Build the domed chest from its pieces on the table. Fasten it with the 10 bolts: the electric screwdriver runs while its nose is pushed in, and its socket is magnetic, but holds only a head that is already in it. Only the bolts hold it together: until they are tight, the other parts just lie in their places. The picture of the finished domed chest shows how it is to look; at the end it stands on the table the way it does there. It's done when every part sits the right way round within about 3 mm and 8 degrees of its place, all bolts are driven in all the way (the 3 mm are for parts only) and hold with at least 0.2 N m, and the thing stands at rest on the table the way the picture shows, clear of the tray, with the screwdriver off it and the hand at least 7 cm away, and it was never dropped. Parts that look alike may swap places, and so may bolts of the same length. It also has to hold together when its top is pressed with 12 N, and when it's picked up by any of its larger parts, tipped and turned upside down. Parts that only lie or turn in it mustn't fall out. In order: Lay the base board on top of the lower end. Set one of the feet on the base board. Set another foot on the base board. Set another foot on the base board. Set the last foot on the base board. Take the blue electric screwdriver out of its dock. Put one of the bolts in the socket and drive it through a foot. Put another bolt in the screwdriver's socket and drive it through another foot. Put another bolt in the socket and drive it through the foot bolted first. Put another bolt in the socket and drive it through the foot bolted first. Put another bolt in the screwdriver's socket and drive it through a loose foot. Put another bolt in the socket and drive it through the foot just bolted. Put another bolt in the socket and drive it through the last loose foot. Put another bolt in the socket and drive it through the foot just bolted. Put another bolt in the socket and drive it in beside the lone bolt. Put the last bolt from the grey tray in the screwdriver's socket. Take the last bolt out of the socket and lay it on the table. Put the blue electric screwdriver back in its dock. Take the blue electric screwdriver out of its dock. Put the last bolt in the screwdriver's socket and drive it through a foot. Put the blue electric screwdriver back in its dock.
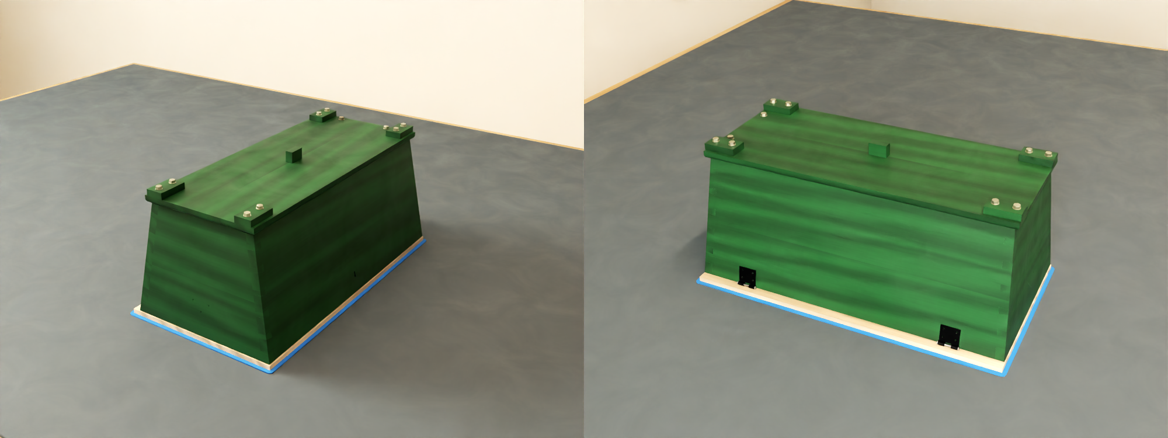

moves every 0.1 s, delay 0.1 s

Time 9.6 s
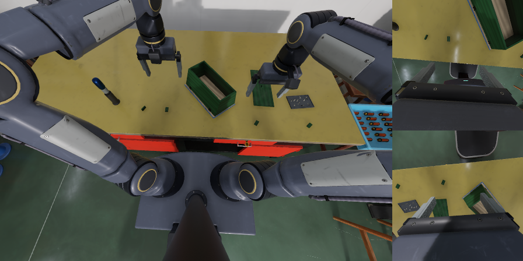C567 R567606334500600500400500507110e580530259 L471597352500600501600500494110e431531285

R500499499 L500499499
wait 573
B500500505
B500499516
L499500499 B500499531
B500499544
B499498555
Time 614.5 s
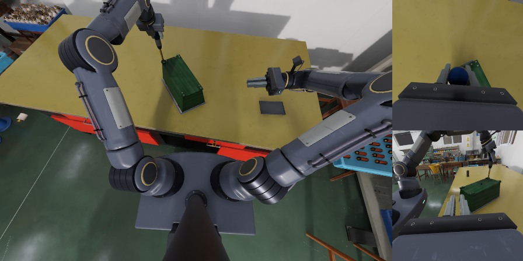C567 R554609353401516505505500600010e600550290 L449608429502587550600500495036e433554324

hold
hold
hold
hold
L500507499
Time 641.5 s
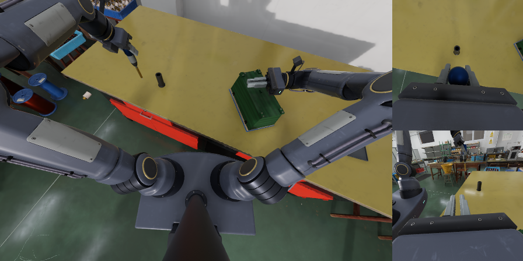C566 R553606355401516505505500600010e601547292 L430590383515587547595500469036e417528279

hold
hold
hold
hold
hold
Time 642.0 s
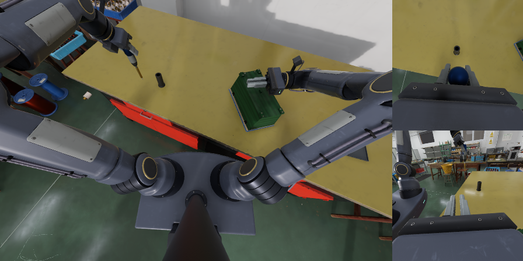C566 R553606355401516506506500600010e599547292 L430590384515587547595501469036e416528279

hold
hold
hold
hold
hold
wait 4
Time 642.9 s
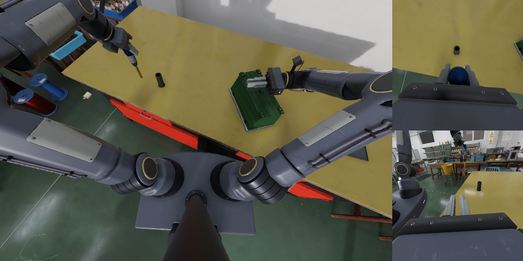C566 R553606355401516506506500600010e599547292 L430590384515587547595501469036e416528279

hold
R500501503500500497500
R501504509501500491532
R502509519501499482500
R503515530501498472500
R506519539502498464500
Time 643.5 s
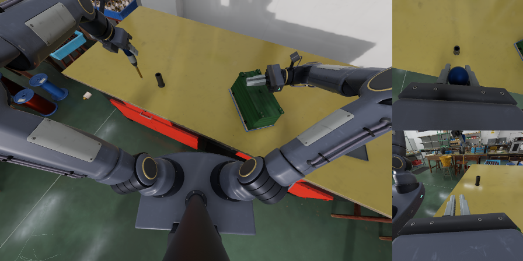C567 R555612361405530504504499600010e599550296 L431594383514587547595501470036e418532279

R510521544503498459500
R513520545502497458500
R515518545501496457500
R515519545501496458500
R514521543501496460500
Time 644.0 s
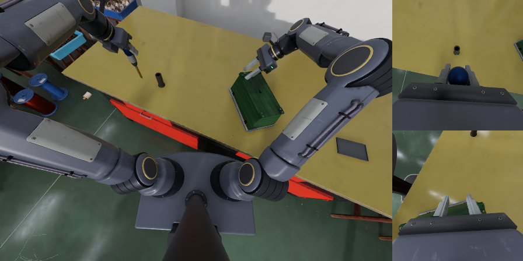C566 R560619383448586501496496600042e581545308 L430590384515587547595501469036e416528279

R512523534501497467500
R510524524500498476500
R507520513500499485500
R504515505
R501508500
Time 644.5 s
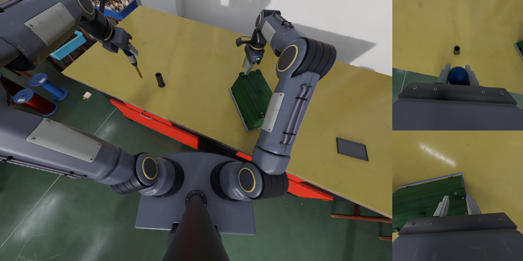C566 R565631400499600500490500599042e563554323 L430590384515587547595501469036e417528279

hold
hold
hold
hold
hold
hold
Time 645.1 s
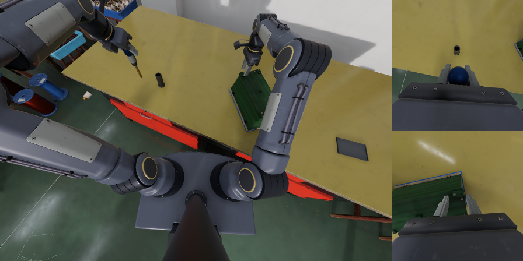C566 R566633400500600500490500599042e563555324 L430590384515587547595501469036e416528279

hold
hold
hold
hold
hold
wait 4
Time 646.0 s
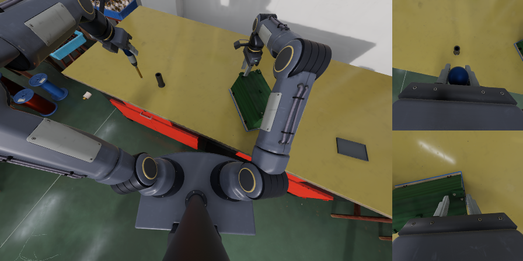C566 R566633400500600500490500599042e563555324 L430590384515587547595501469036e416528279

hold
hold
hold
hold
hold
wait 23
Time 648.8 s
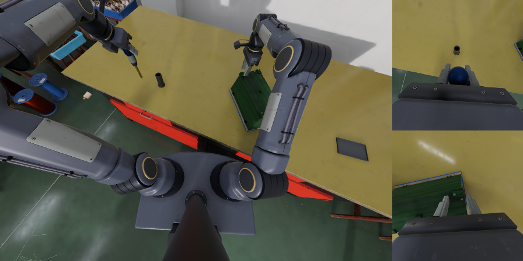C566 R566633400500600500490500599042e563555324 L430590384515587547595501469036e416528279

hold
hold
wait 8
R501500499
R500501499
R499502499
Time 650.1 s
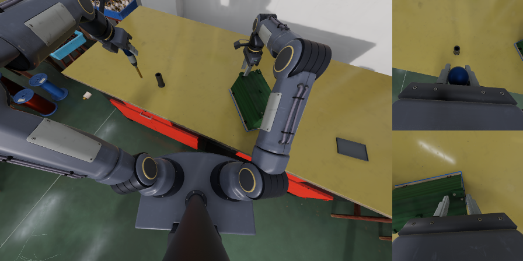C566 R566633400500600500490500599042e563555324 L430590384515587547595501469036e416528279

R498502499
R498503498
R498504498
R499505499
R500506500
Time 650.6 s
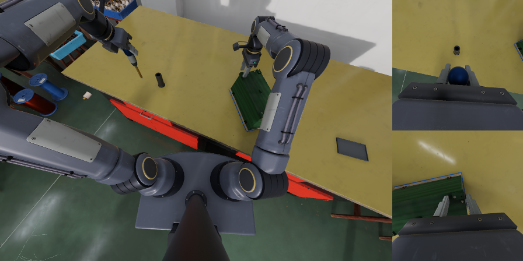C566 R565635400500600500489500599042e563555324 L430590384515587547595501469036e416528279

R500506499
R500504499
R500503499500499500460
R500501499500499500460
R500500499500500500460
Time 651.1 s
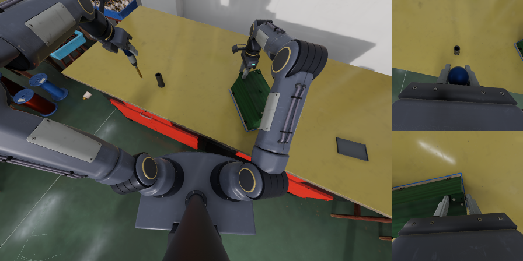C566 R564638400500600500489500599042e563556325 L430590384515587547595501469036e416528279

hold
R500499499500500500466
hold
hold
hold
hold
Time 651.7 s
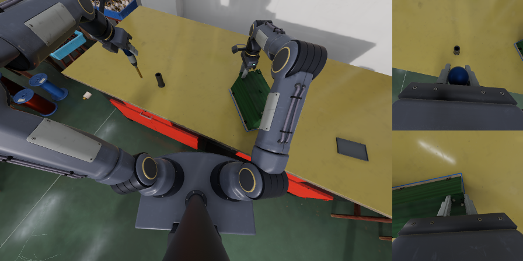C566 R564638400500600500489500599031e562556325 L430590384515587547595501469036e416528279

hold
hold
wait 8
R500499499500498500500
hold
R500499499500497500500
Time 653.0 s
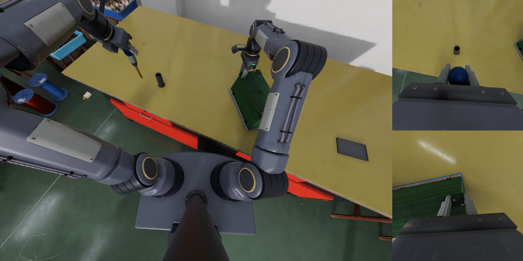C566 R564638400500600500489500599031e562556325 L430590384515587547595501469036e416528279

R499499499500496500500
R499499499501496500500
R499499499501495500500
R500499498500495500500
R500499498500496500500
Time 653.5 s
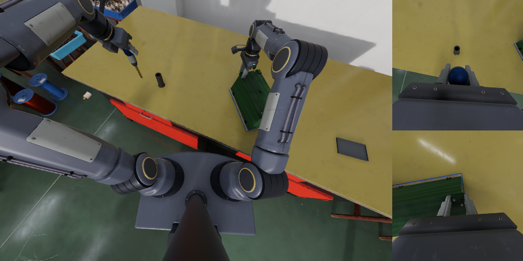C566 R564638400500600500485500599031e562556325 L430590384515587547595501469036e416528279

R500499498500496500500
R500499499500496500500
R500499499500496500500
R500498499500495500500
R500498499500495500500
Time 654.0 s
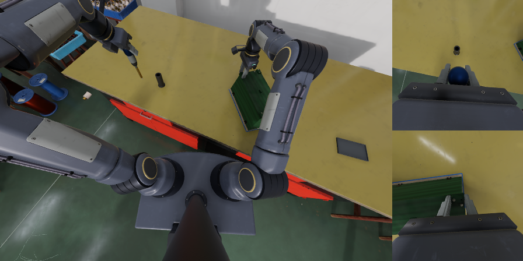C566 R564638400500600500482500598032e563556325 L430590383515587547595501469036e416528279

hold
hold
hold
hold
hold
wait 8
